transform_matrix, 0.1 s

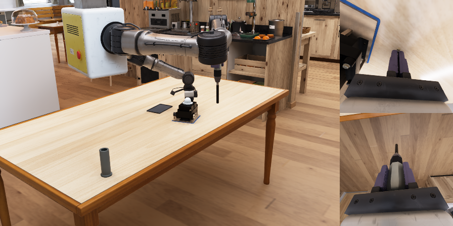R 429 -330 396, 1 0 -100, 92 39 1, 30. L 616 144 32, 3 -6 -100, 61 79 -3, 2. Base. Camera -553 -1524 733, 49 80 -34, 85 -53 -3
right matrix: -0.386 0.923 0.005 0.429 0.923 0.386 0.001 -0.330 -0.001 0.005 -1.000 0.396; gripper: 0.030
left matrix: -0.789 0.614 0.026 0.616 0.612 0.789 -0.059 0.144 -0.057 -0.031 -0.998 0.032; gripper: 0.002
base: 0.000 0.000 0.000

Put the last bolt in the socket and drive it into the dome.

right matrix: -0.386 0.923 0.005 0.429 0.923 0.386 0.000 -0.331 -0.002 0.005 -1.000 0.397; gripper: 0.000
left matrix: -0.789 0.614 0.026 0.617 0.612 0.789 -0.060 0.144 -0.057 -0.032 -0.998 0.056; gripper: 0.000
